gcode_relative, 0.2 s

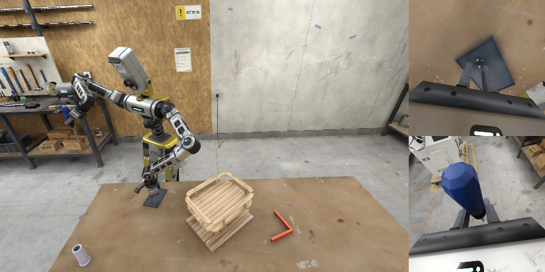R 403 -305 438, 43 -67 -60, -84 -54 0, 32. L 358 287 28, 0 0 -100, -48 -88 0, 23. Base. Camera 880 1003 944, -72 -47 -51, -52 85 -4

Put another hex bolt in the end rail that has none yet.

T1 G91 G1 X0.0 Y0.0 Z0.0 A0.0 B0.0 C0.0 S21.9
T2 G91 G1 X0.7 Y-1.1 Z-5.5 A0.0 B0.0 C0.5 S23.7
